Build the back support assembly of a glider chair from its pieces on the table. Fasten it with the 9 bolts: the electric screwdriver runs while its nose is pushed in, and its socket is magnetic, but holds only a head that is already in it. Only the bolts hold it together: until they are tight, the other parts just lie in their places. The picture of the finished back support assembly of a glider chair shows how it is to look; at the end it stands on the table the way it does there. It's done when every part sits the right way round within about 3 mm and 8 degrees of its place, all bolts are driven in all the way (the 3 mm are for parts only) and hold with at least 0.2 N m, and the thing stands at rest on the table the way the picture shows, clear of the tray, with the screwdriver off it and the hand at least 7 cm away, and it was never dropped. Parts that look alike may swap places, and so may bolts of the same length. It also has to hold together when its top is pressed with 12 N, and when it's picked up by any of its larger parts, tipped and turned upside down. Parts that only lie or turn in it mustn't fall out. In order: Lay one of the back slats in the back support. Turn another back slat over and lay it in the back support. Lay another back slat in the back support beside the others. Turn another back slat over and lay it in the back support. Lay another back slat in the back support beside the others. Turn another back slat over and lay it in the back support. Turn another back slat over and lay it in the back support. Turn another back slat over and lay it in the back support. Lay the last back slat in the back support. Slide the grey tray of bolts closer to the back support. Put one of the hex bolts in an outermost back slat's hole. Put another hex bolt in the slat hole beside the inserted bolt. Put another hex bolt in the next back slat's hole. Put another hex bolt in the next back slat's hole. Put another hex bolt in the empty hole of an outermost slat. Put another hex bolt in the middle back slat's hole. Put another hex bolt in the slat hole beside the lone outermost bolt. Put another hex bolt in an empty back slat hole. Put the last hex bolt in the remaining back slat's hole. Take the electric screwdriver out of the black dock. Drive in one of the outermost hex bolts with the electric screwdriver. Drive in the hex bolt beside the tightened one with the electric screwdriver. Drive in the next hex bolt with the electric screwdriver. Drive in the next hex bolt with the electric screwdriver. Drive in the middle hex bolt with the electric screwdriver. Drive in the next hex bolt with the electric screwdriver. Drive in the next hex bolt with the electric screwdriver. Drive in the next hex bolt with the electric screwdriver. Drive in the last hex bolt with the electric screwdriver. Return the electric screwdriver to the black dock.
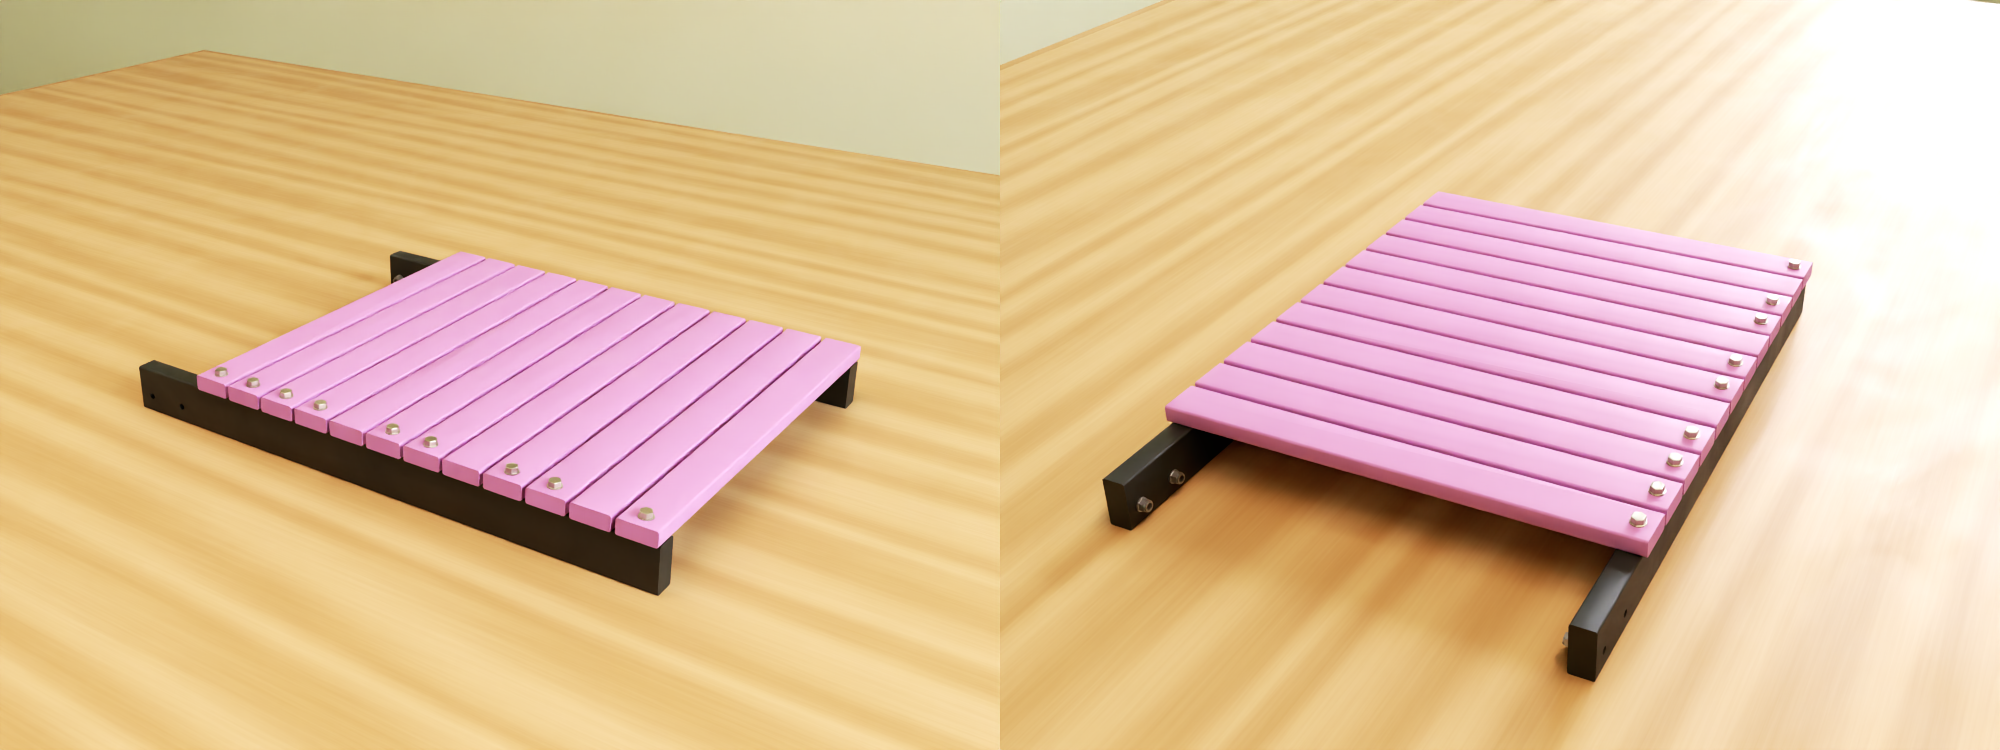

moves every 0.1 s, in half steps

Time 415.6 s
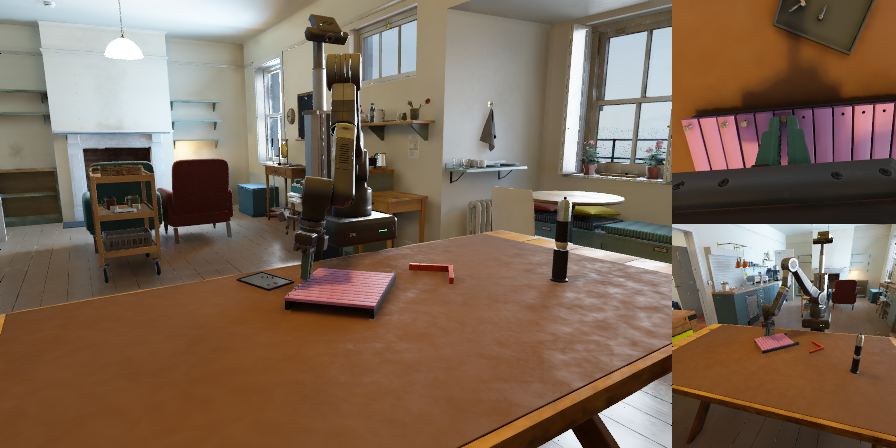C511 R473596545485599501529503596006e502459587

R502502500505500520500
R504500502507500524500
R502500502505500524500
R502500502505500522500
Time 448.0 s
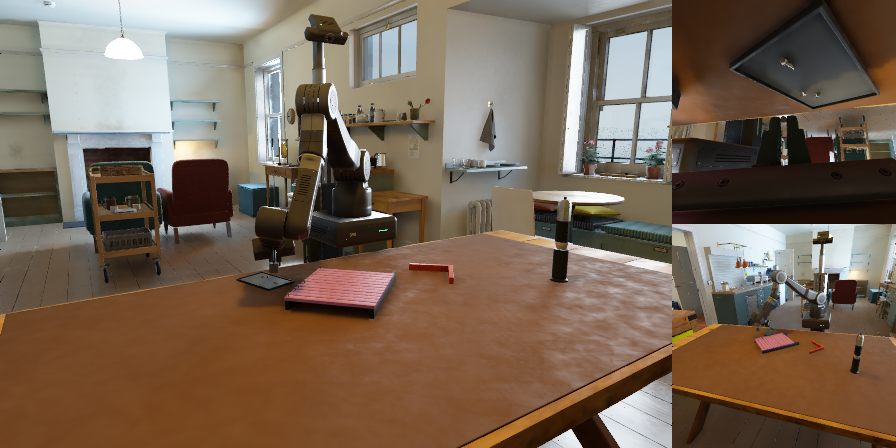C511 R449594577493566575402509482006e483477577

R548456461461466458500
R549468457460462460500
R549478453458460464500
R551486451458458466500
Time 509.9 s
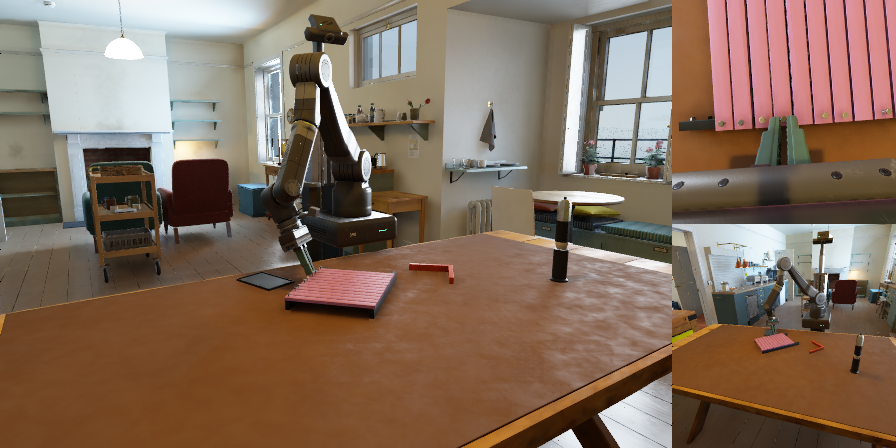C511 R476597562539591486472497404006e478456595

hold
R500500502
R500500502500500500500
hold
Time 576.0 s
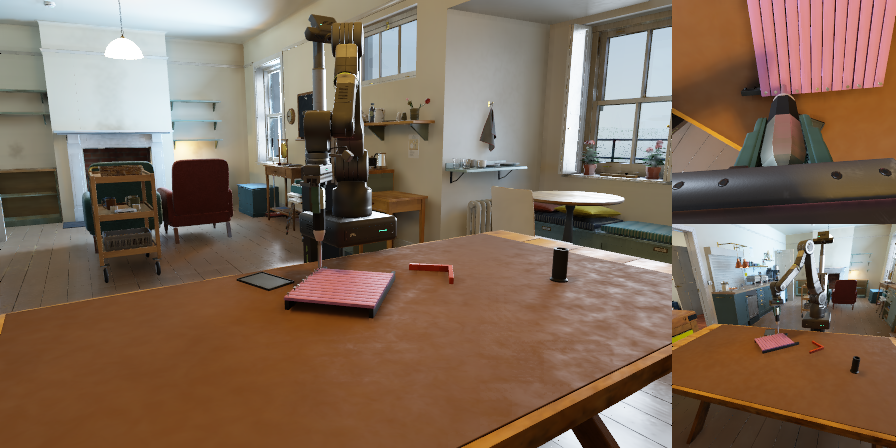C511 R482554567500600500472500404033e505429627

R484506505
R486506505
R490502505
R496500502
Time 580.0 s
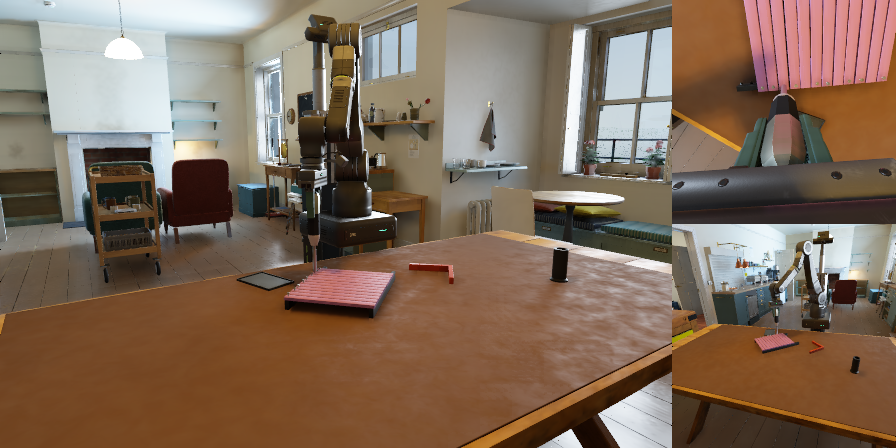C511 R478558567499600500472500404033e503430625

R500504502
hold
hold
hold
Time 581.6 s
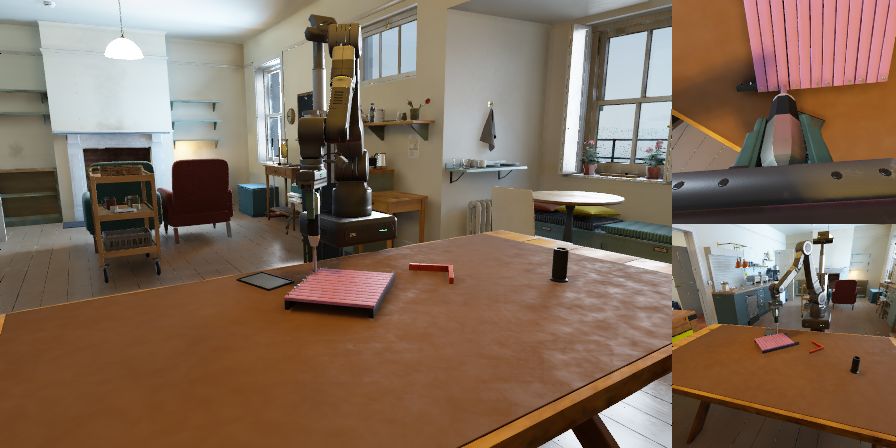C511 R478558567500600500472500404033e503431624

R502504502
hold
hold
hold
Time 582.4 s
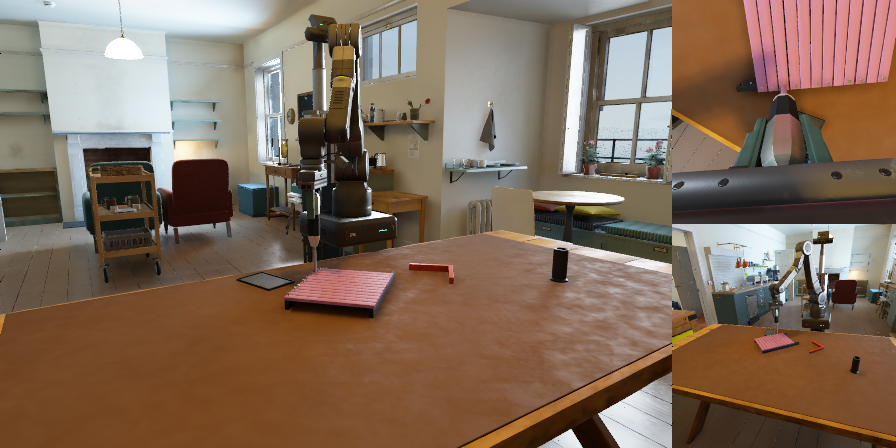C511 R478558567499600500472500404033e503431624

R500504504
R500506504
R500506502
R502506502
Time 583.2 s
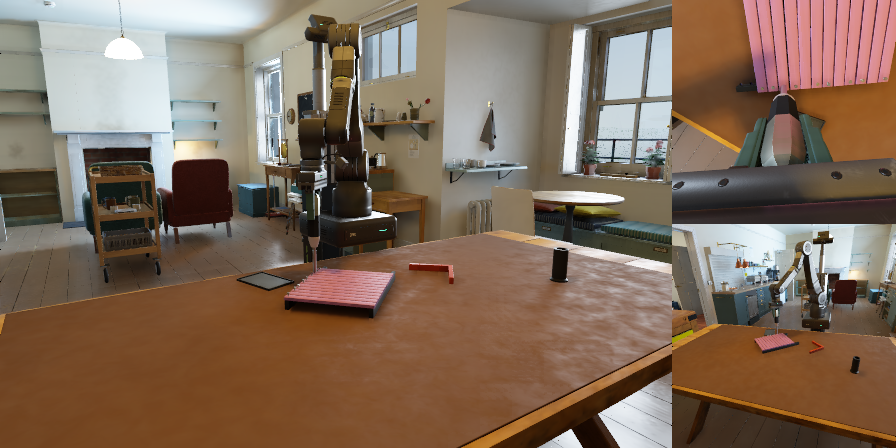C511 R478559567500600500472500404033e503431624

R500506502
hold
R502506502
hold
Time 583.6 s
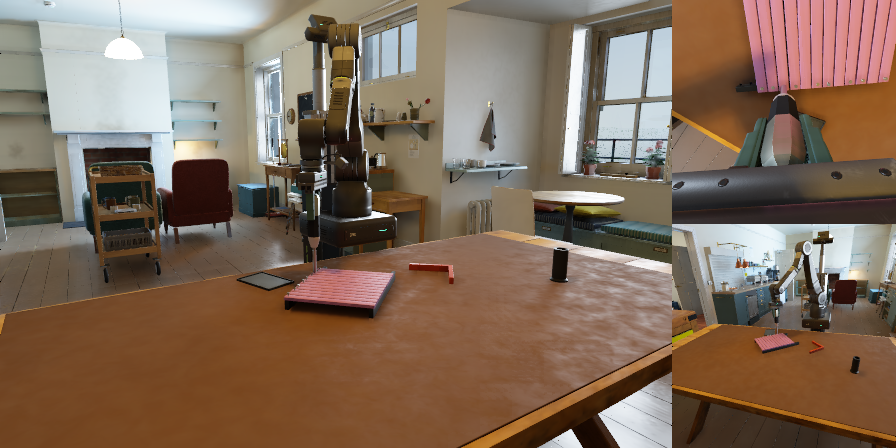C511 R478559567499600500472500404033e503431623

R502508504
hold
R500506502
hold
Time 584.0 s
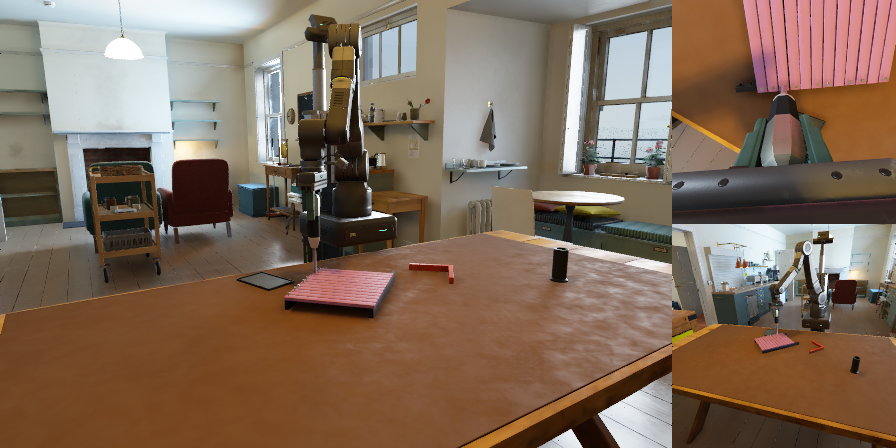C511 R478559567499600500472500404033e503431623

hold
R502508502
hold
hold
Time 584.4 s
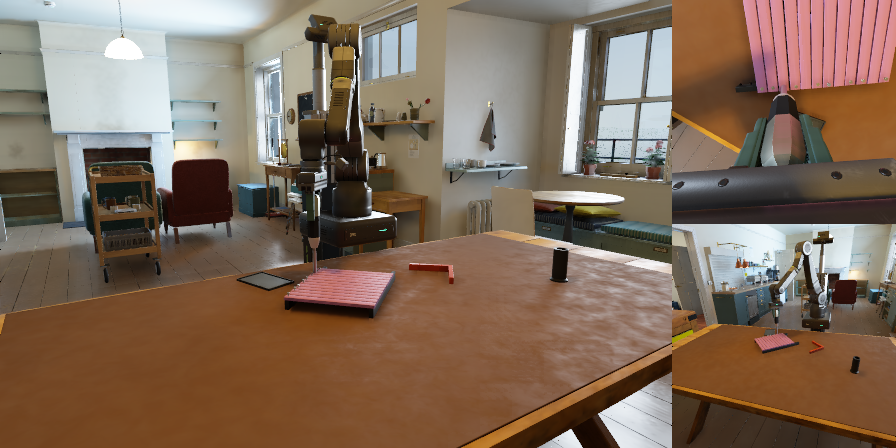C511 R478559567499600500472500404033e503431623

hold
hold
hold
hold
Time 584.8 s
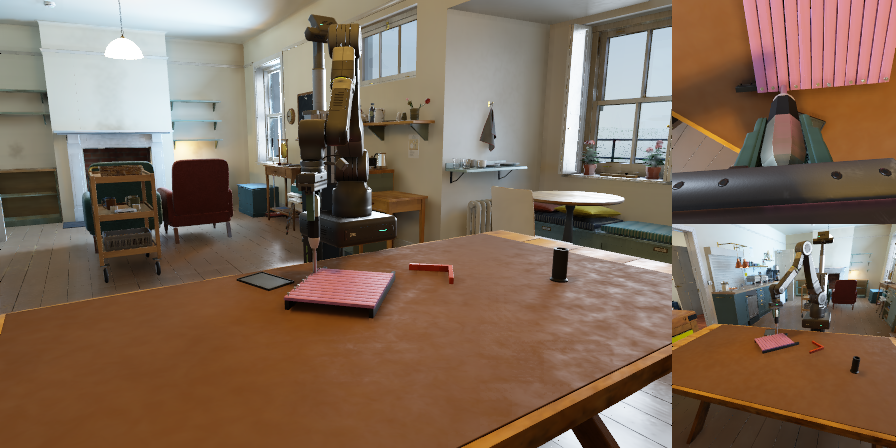C511 R478560567499600500472500404033e503431623

hold
hold
hold
R500506504
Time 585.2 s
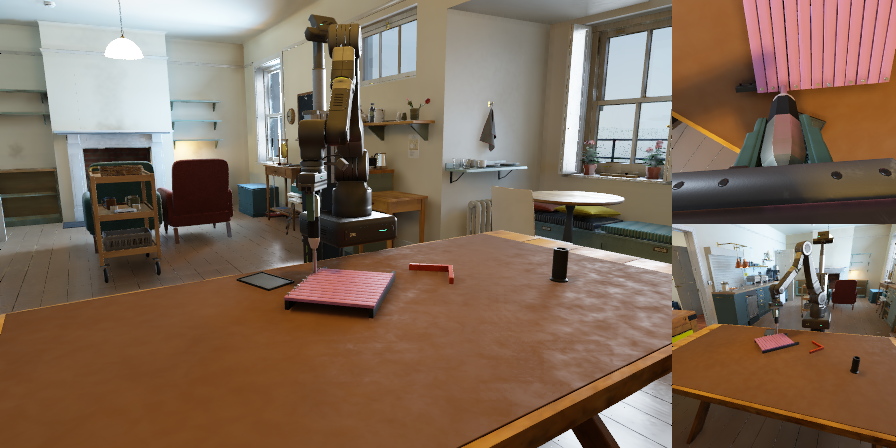C511 R478560567499600500472500404033e503431623

hold
hold
R502506502
R502508502
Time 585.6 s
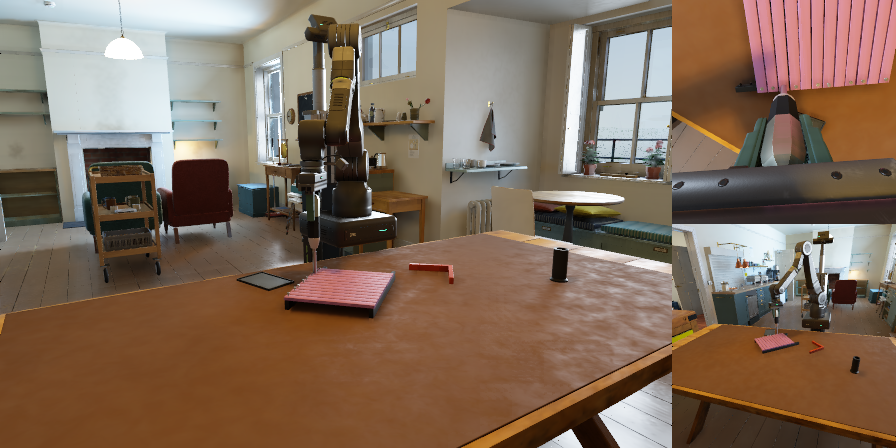C511 R478560567499600500473500404033e503431623

R502508502500502500500
R500506502
hold
hold
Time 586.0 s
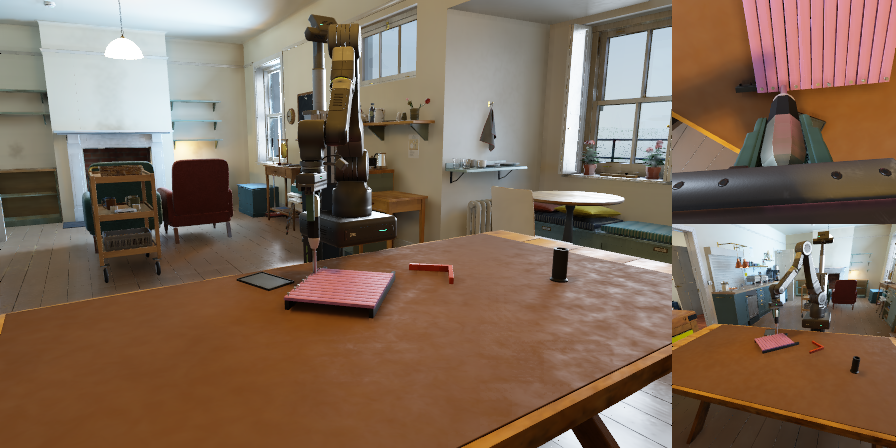C511 R478560567500600500472500404033e503431623

hold
hold
hold
hold
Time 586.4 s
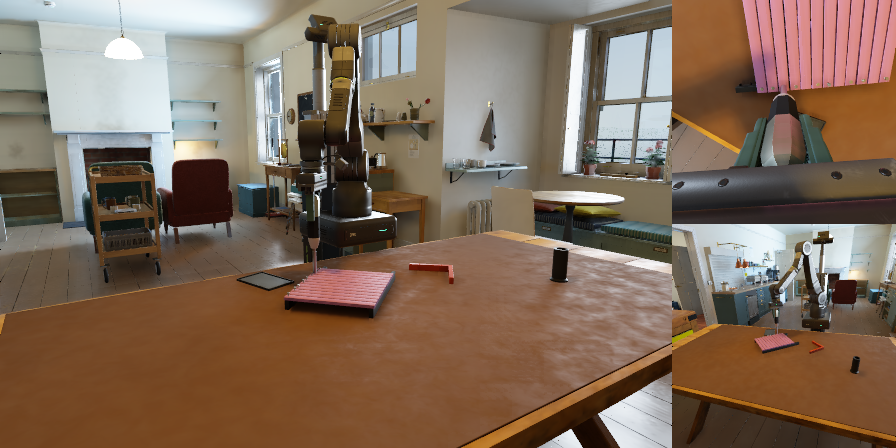C511 R478560567500600500472500404033e503431623

hold
hold
hold
hold
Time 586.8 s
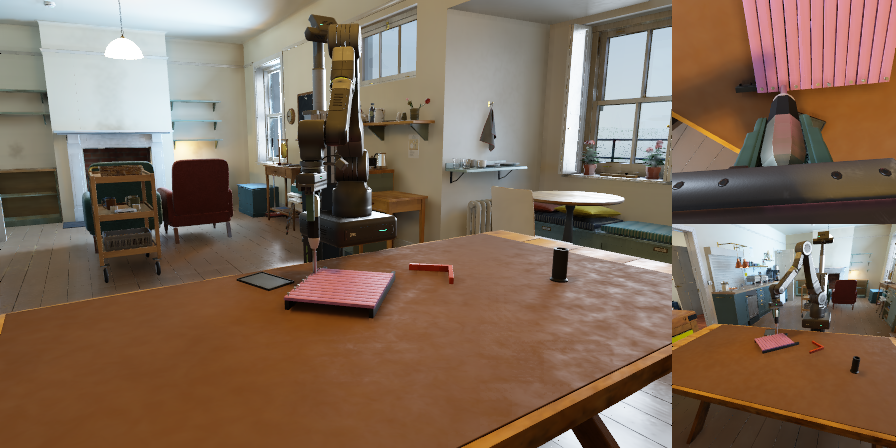C511 R478560567500600500472500404033e503431623

hold
hold
hold
R500502492508500498500
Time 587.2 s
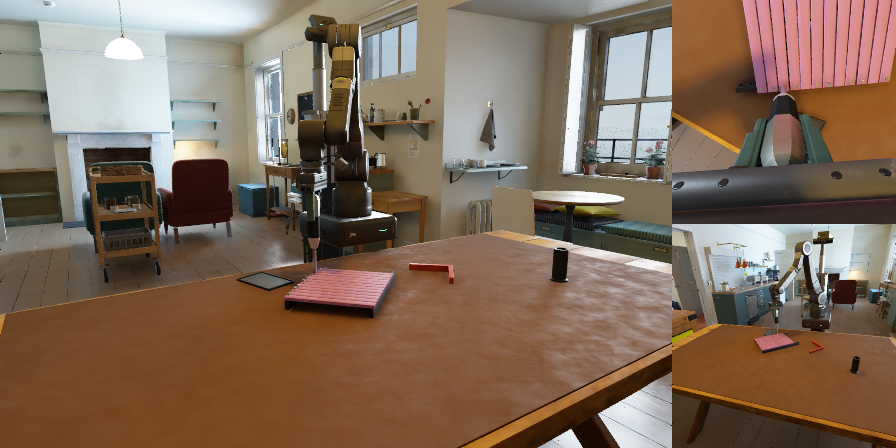C511 R478560567500600500472500404033e503431623

R495498480516500495500
R492500468526500492500
R490506463529500490500
R488510461531500490500
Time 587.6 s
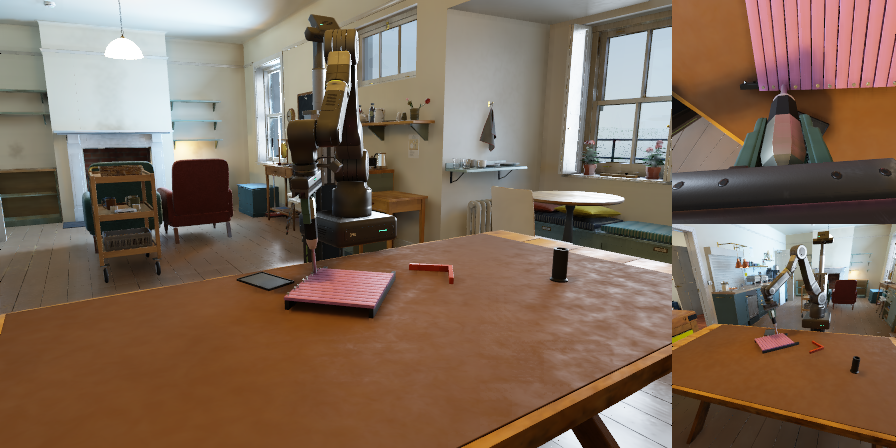C511 R476560559506598520473521406033e500437612

R490512463530500492500
R492506474522500495500
R495500486512500497500
R500488500502500500500
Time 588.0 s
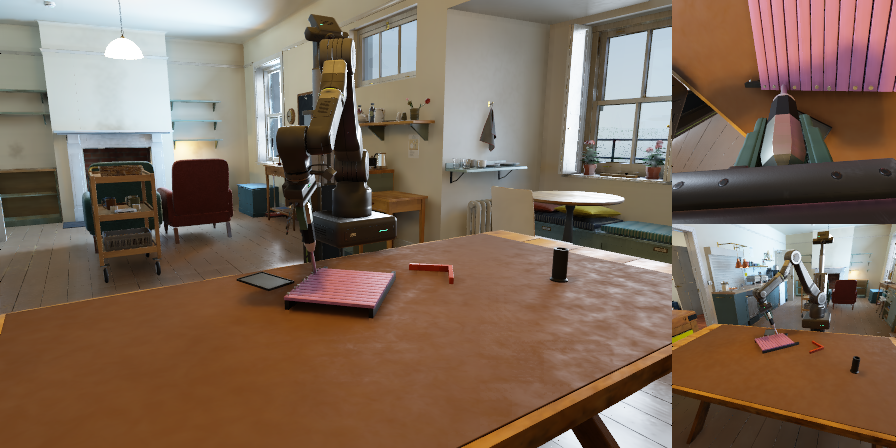C511 R474561554510594533473535410033e497446600

R503476510494500502500
R507470514488500503500
R511474513484500503500
R513482515480500507500
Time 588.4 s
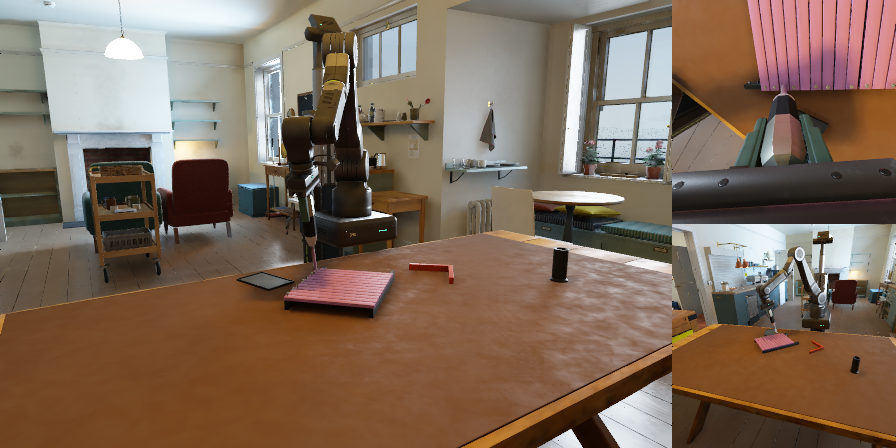C511 R476556556507597523473524407033e499441607

R517484515476500507500
R517486517474500508500
R517490519472500508500
R513496519478500505500
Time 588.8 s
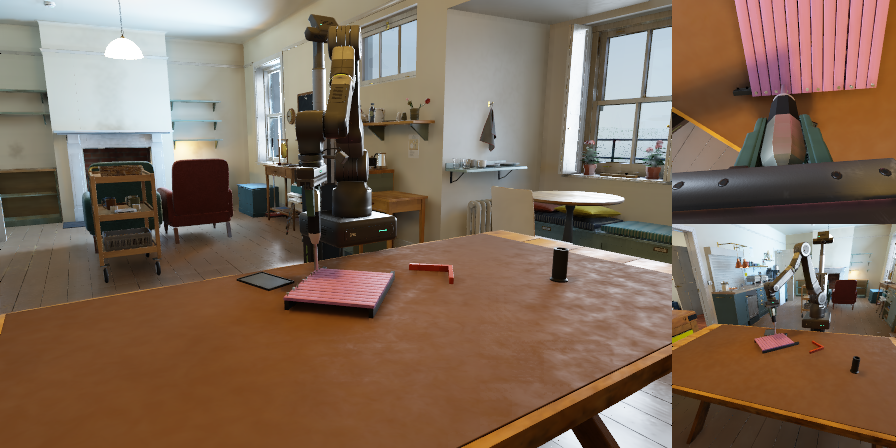C511 R479555560501600504472504404033e503433619

R509500513486500505500
R504500506494500502500
hold
hold
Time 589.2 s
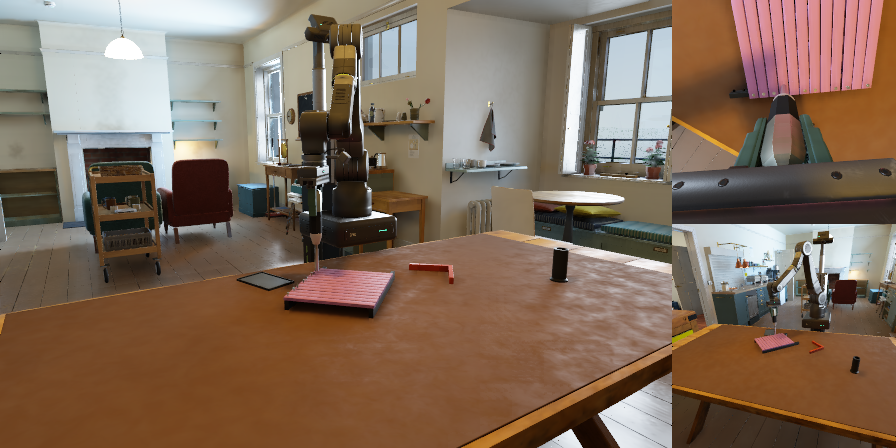C511 R480555560500600500472500404033e504431622

hold
hold
hold
hold
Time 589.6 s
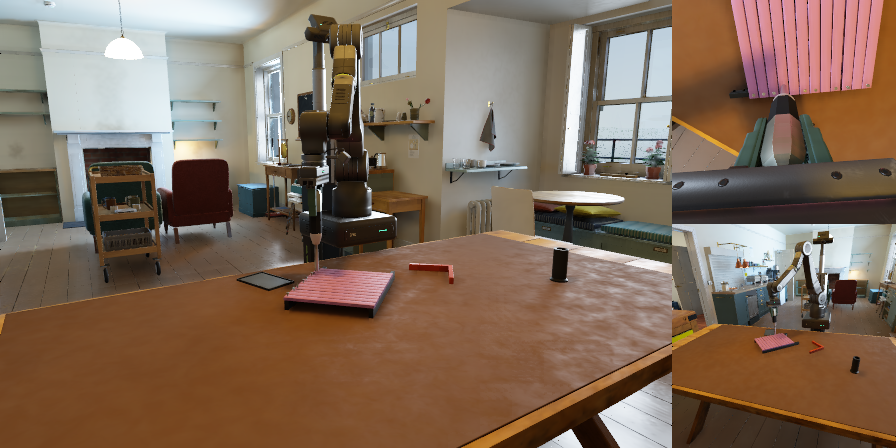C511 R480555560500600500472500404033e504432622

hold
hold
hold
R500496504
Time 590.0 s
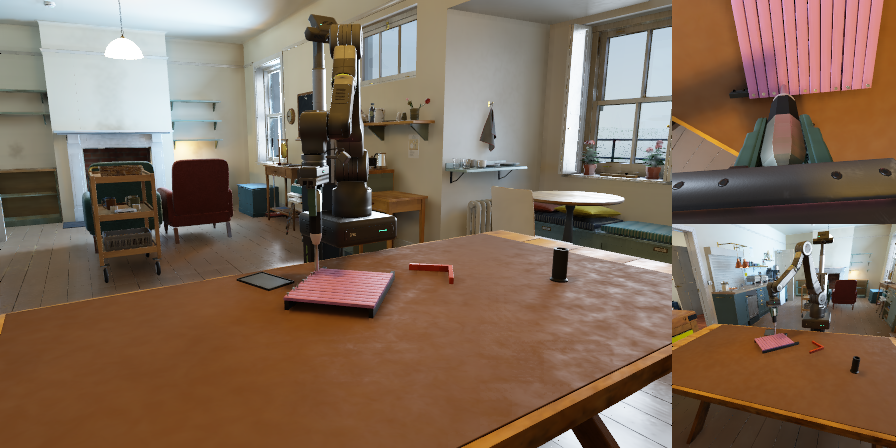C511 R480555560500600500472500404033e504432622

R492498506
R486498507
R487498509
R489500509
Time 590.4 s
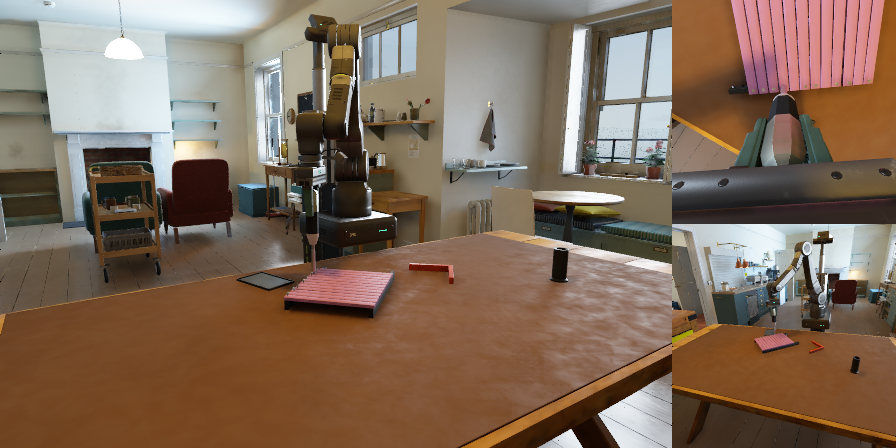C511 R477556561500600500472500404033e503432622

R492500506
R496500502
hold
R500498502
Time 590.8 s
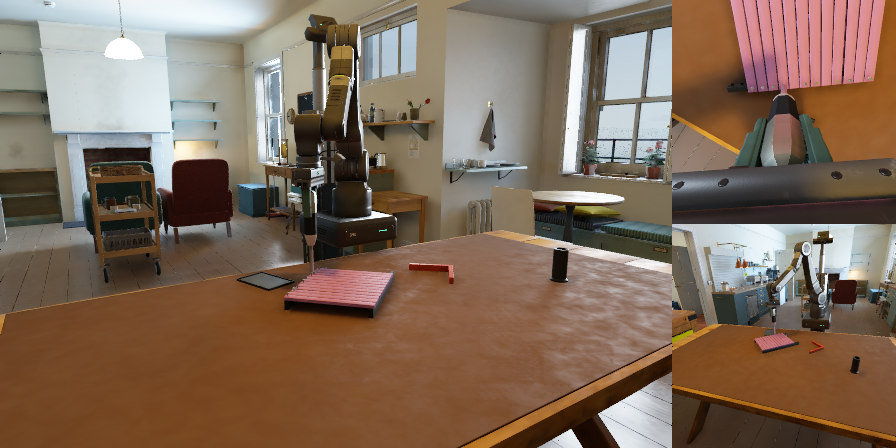C511 R476556562500600500472500404033e502432622

hold
hold
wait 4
R502498504
R502500504
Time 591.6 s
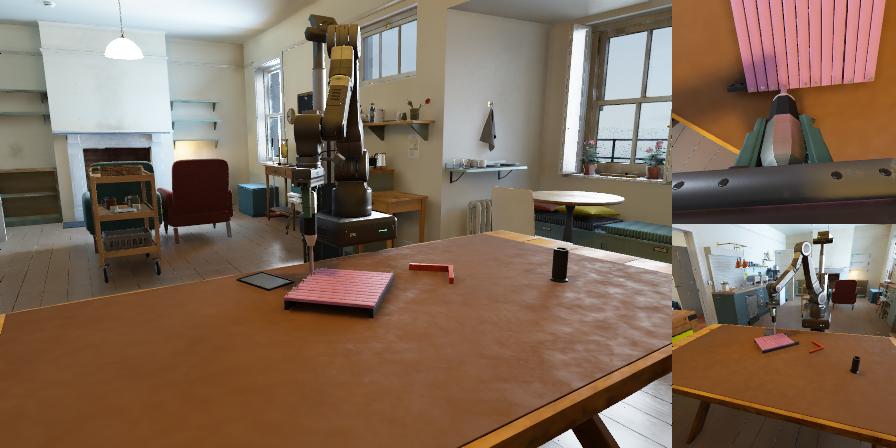C511 R476557562500600500472500404033e502432622

hold
R500500502
hold
hold
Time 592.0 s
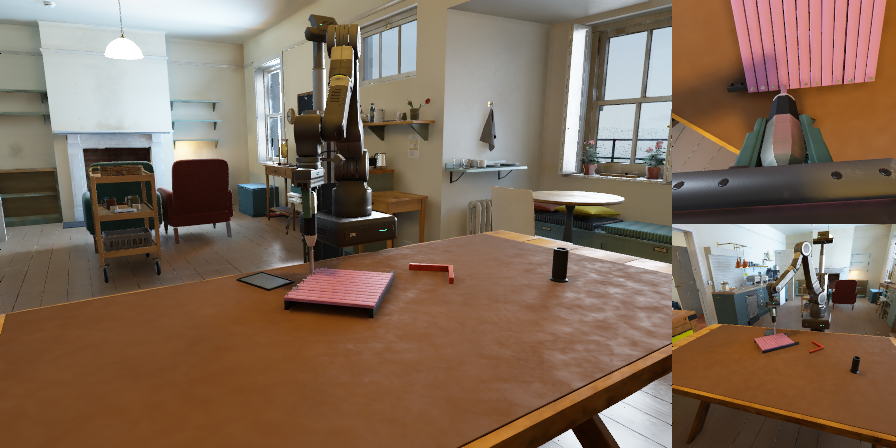C511 R476557562500600500472500404033e502432622

hold
hold
hold
hold
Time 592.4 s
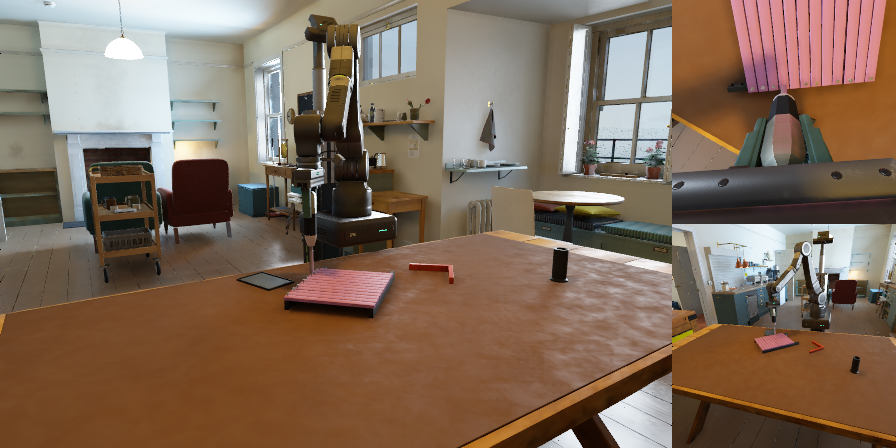C511 R476557562500600500472500404033e502432622

hold
hold
hold
hold
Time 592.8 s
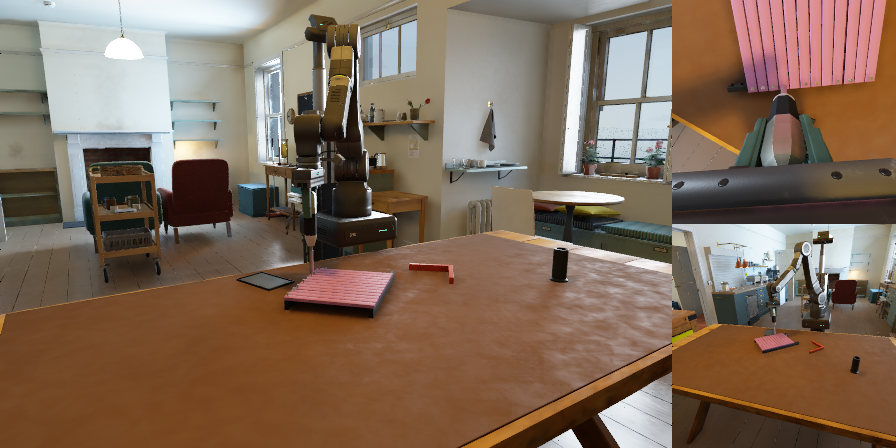C511 R476557562500600500472500404033e502432622

hold
hold
hold
hold
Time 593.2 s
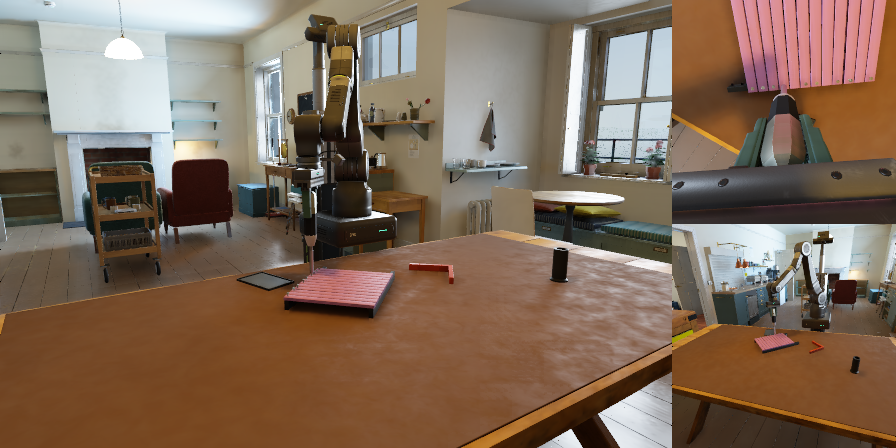C511 R476557562500600500472500404033e502432622

R502502502
hold
R502502502
R500502502
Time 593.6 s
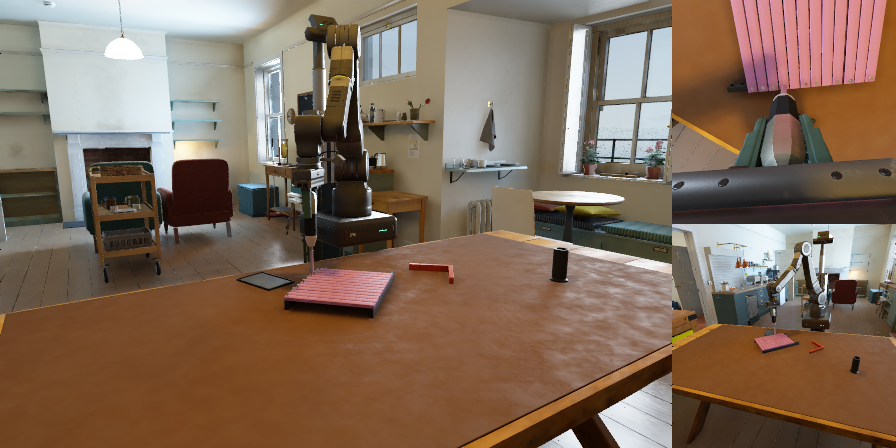C511 R476557562500600500472500404033e502432621

R500504502
hold
hold
hold
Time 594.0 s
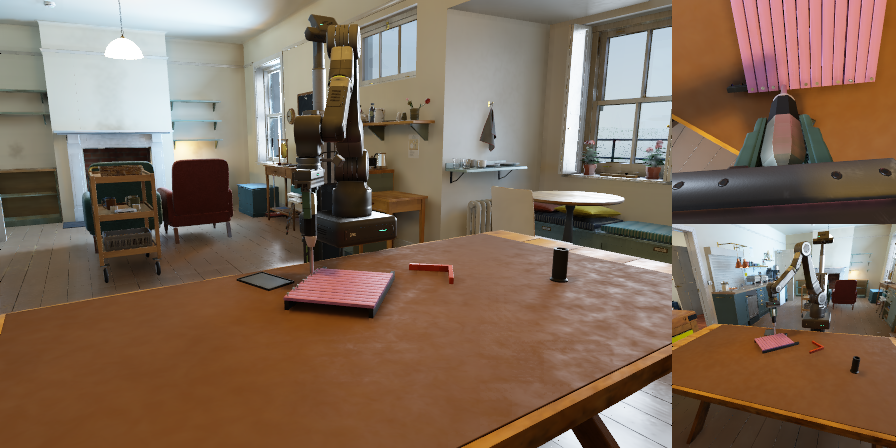C511 R476557562500600500472500404033e502432621

hold
R502504502
hold
hold
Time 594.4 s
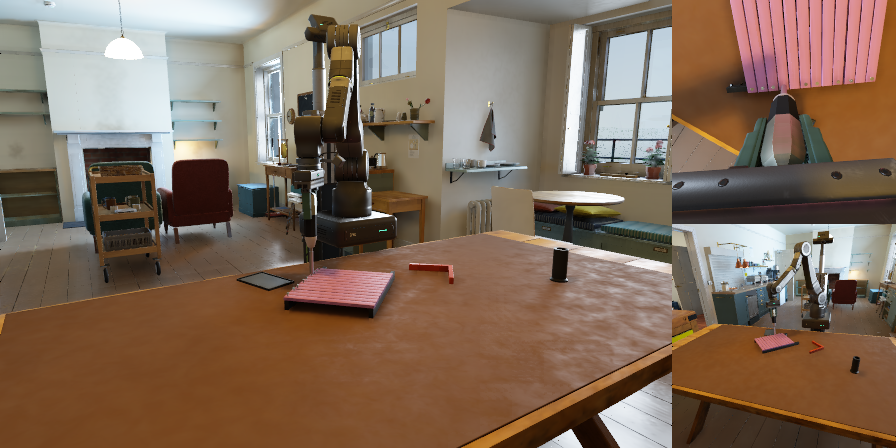C511 R476558562500600500472500404033e502432621

R502502502
hold
hold
R500504502
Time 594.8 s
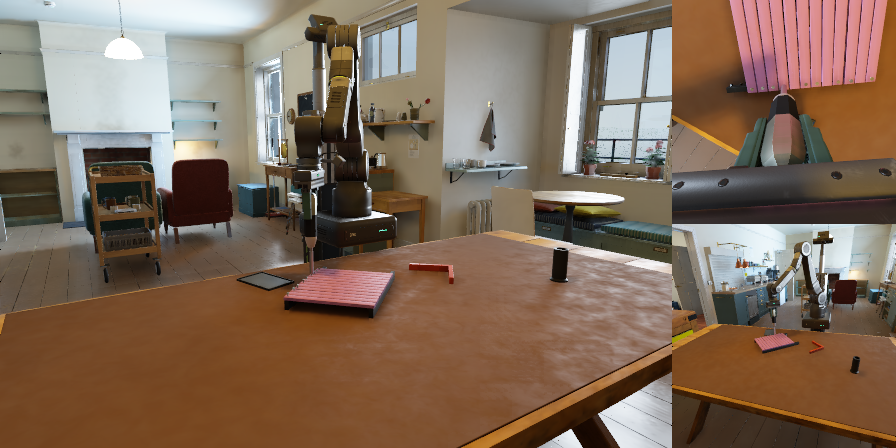C511 R476558562499600500472500404033e502432621

hold
R500502502
hold
hold
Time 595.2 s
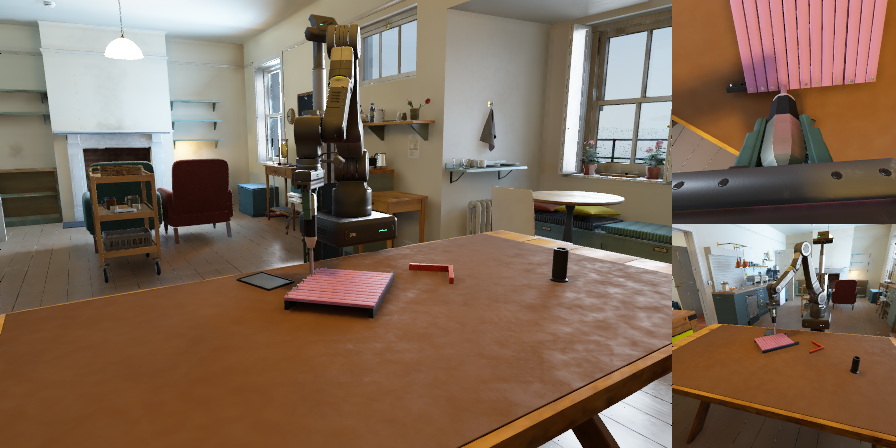C511 R476558562500600500472500404033e502432621

hold
R502504502
hold
hold
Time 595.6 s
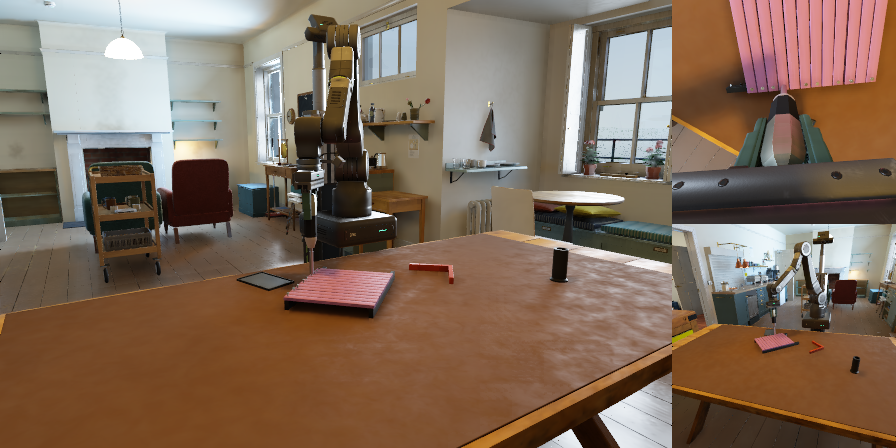C511 R476558562500600500472500404033e502432621

hold
hold
hold
hold
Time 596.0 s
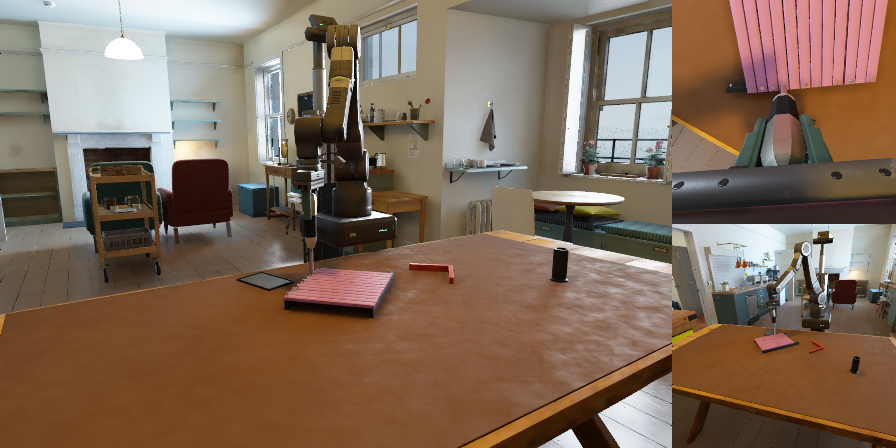C511 R476558562500600500472500404033e502432621

hold
hold
hold
hold
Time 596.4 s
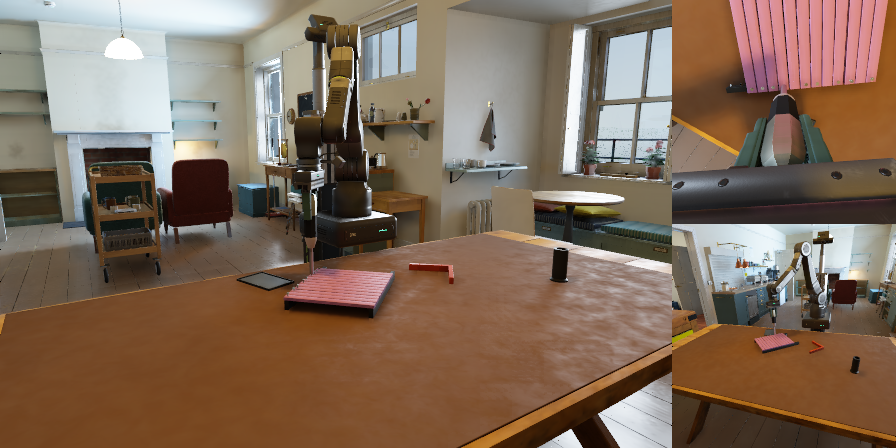C511 R476558562500600500472500404033e502432621

R500504502
hold
hold
R502504502
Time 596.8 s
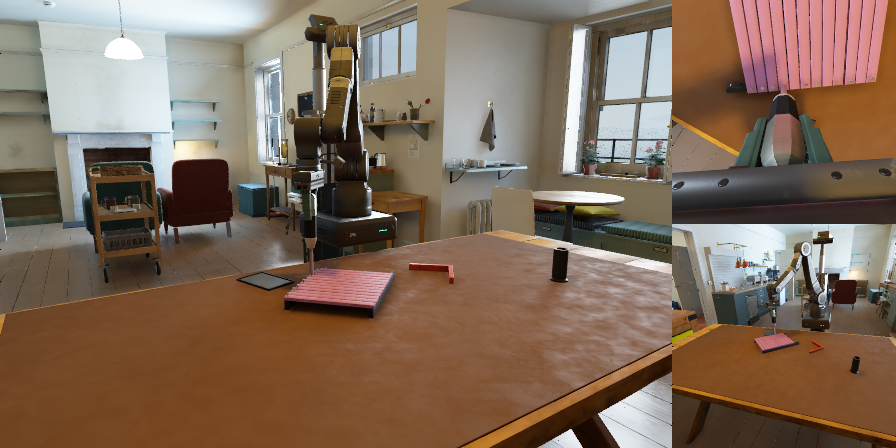C511 R476558562500600500472500404033e502432621

hold
hold
R500504502
hold
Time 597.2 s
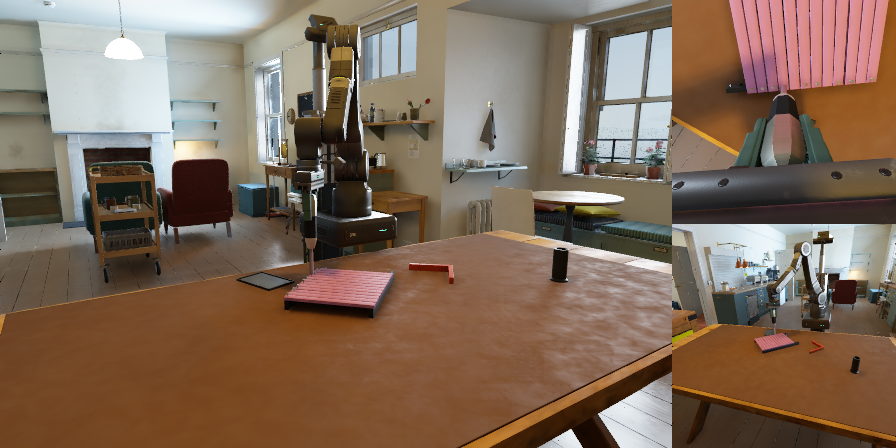C511 R476559562500600500472500404033e502433620

R500506502
R502504502
R502504502
hold
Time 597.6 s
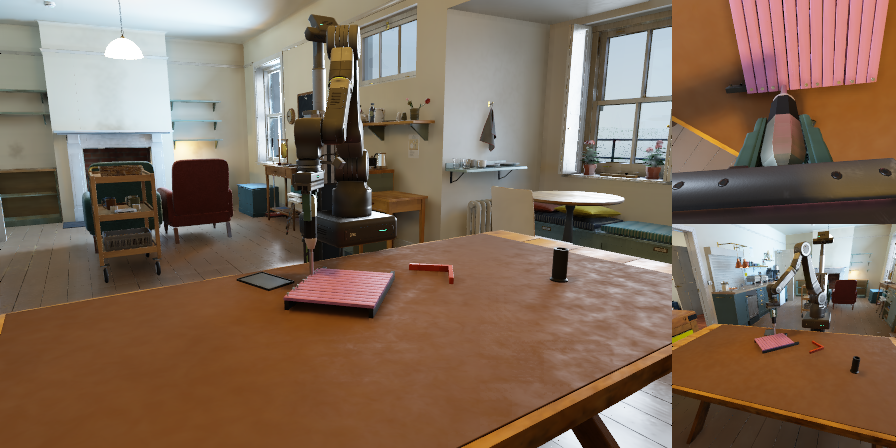C511 R476559562500600500472500404033e502433620

hold
hold
hold
hold
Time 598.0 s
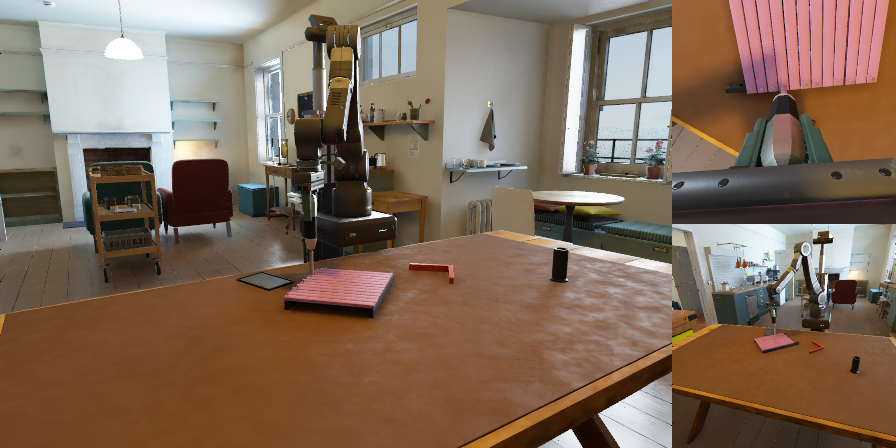C511 R476559562500600500472500404033e502433620

hold
hold
hold
R500506502
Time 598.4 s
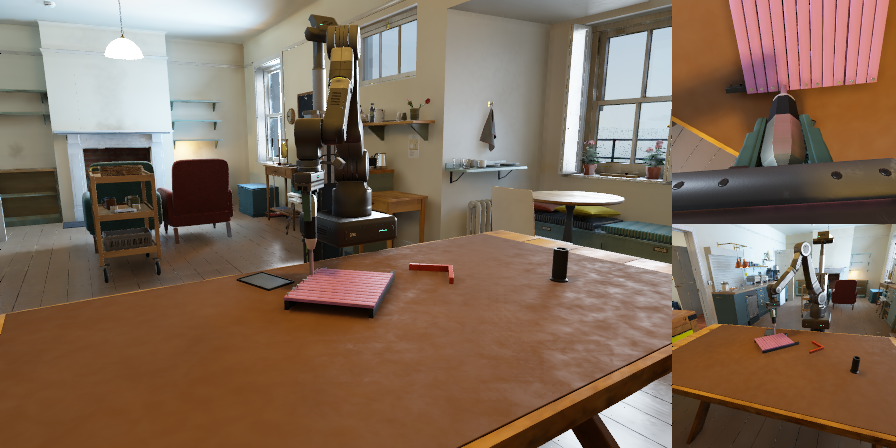C511 R476559562500600500472500404033e502433620

hold
hold
R502506502
hold
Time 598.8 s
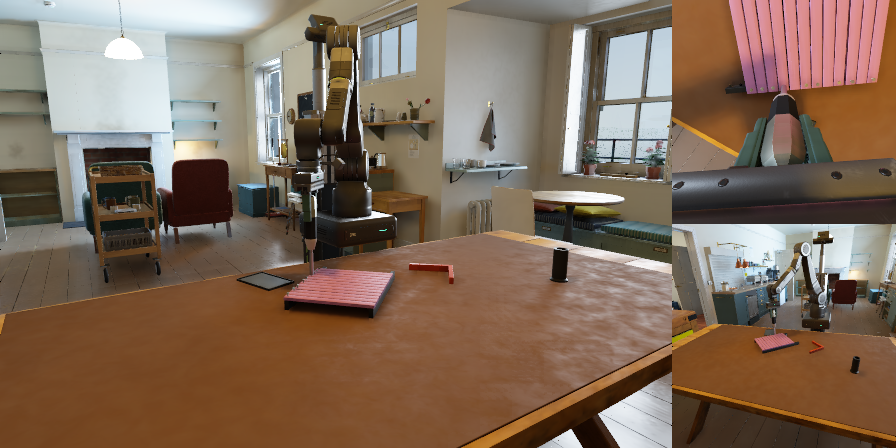C511 R476559562500600500472500404033e502433620

hold
hold
hold
R500506502
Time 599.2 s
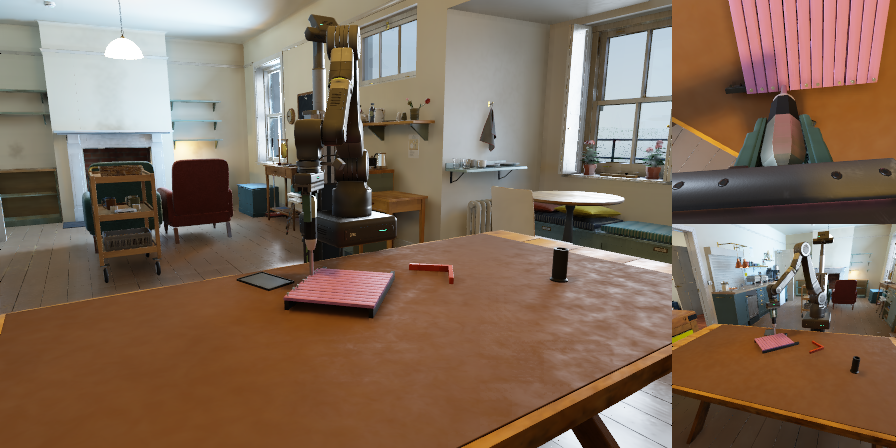C511 R476559562500600500472500404033e502433620

hold
hold
hold
R502506502
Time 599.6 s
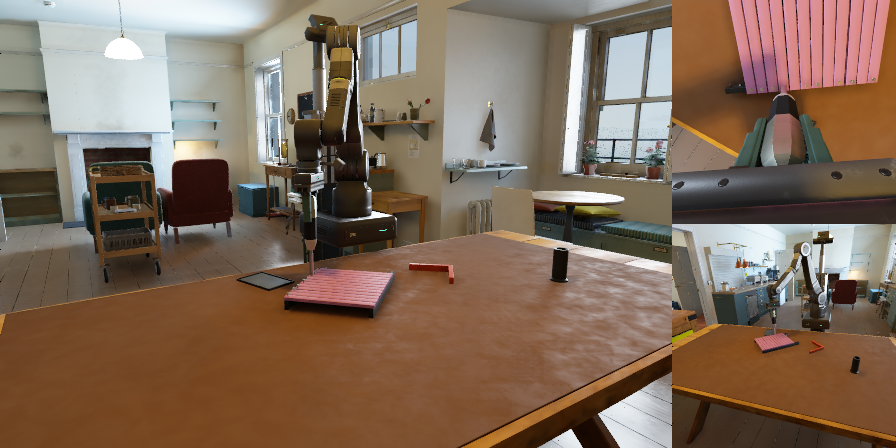C511 R476560562500600500472500404033e502433620

hold
hold
hold
hold
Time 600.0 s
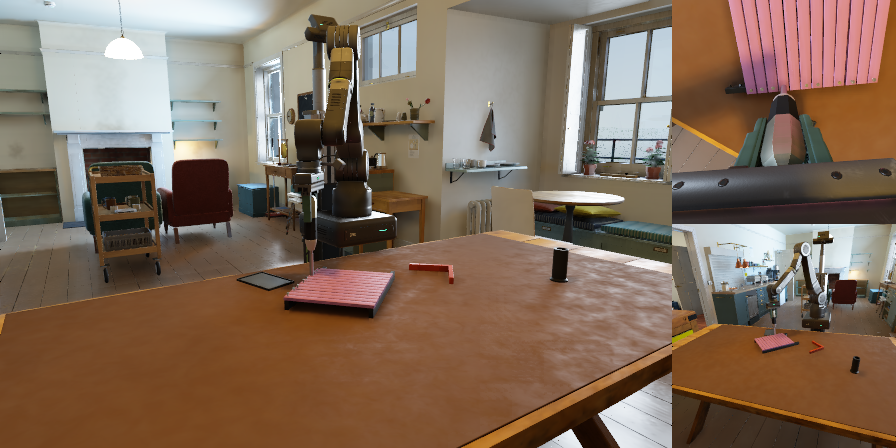C511 R476560562499600500472500404033e502433620

hold
hold
R500506502500502500500
hold
